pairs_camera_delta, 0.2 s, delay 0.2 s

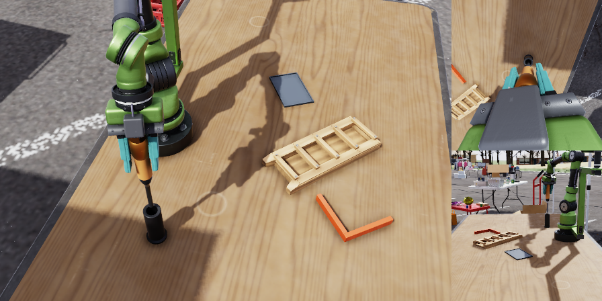R -158 23 813, 0 86 51, -99 5 -8, 39. Camera 888, 1 -67 -74

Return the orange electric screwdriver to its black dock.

position x=-1 y=+7 z=+6 rotation rx=-0.3 ry=+0.2 rz=-0.2 grip=-10
